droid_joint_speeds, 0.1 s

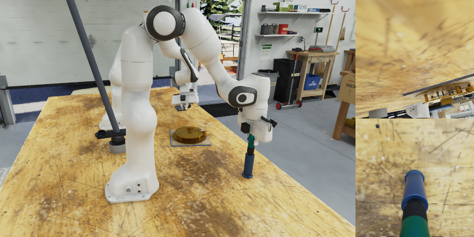R joints 1 2 -10 142 0 36 -8, 531 -432 179, 0 0 -100, -1 -100 0, 30. L joints 7 25 -16 129 48 65 3, 498 333 73, -28 -64 -72, 79 -58 21, 3. Camera -75 -1236 654, 29 88 -37, 95 -32 0

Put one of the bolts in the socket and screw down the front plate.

[0.00, 0.00, 0.00, 0.00, 0.00, 0.00, 0.00, 0.99, -0.08, -0.02, 0.20, 0.03, 0.43, 0.63, 0.44, 1.00]
